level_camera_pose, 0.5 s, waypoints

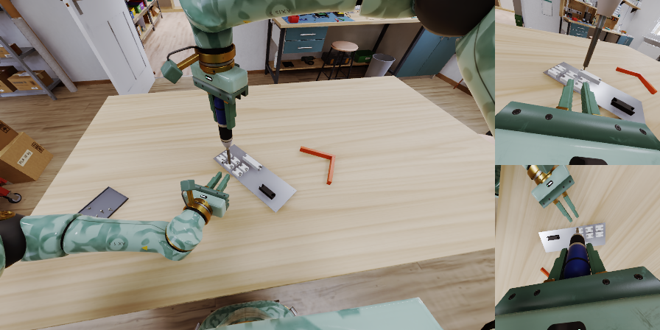R -55 259 347, 0 100 1, -76 0 65, 33. L -76 446 312, 34 22 92, 94 -3 -34, 16. Base. Camera 520, 0 78 63, 100 0 0
R486565337500600501424500565033 L481612328534522592594497466016 B500500500

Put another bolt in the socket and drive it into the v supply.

R489567341500600501402500519023 L458614331506544590595469508011
